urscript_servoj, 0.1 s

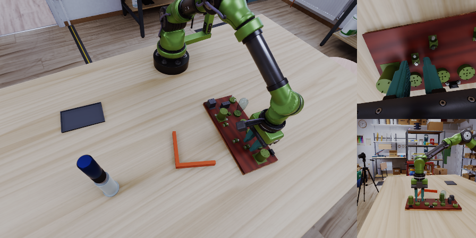R joints 7 49 14 74 -31 68 -90, 528 12 41, 0 0 -100, -99 17 0, 26. Camera 622 -380 588, -45 34 -83, 52 85 7
servoj([0.1233, 0.8584, 0.2435, 1.2881, -0.5425, 1.1952, -1.5795])
rq_move(185)

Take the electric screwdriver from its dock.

servoj([0.1228, 0.8363, 0.2408, 1.2968, -0.5475, 1.2064, -1.5822])
